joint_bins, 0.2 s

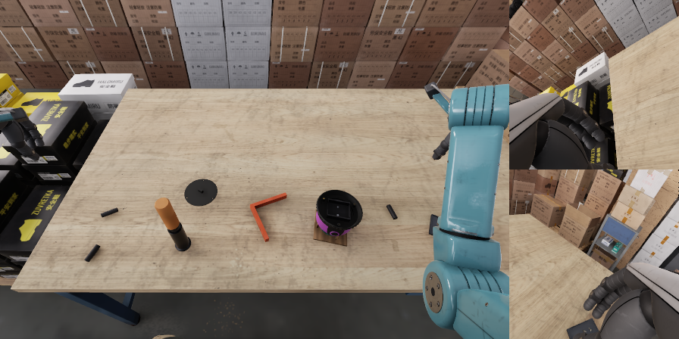R joints 31 13 7 104 -26 -105 64, 500 -438 314, 26 0 -97, 13 -99 3, 30, tips 15 25 124, 24 69 126, 6 69 125. L joints 31 48 -2 90 31 -83 26, 517 510 314, 0 0 -100, -89 -45 0, 30, tips 15 -24 124, 24 -69 126, 7 -70 125. Torso joints 432. Base. Head 0 50. Camera 110 0 725, 64 0 -77, 0 -100 0

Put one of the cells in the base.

130 122 133 129 121 130 121 80 128 128 128 128 128 128 128 128 128 129 128 129 129 128 127 128 79 128 128 128 128 128 128 128 128 128 119 128 128 128 128 128
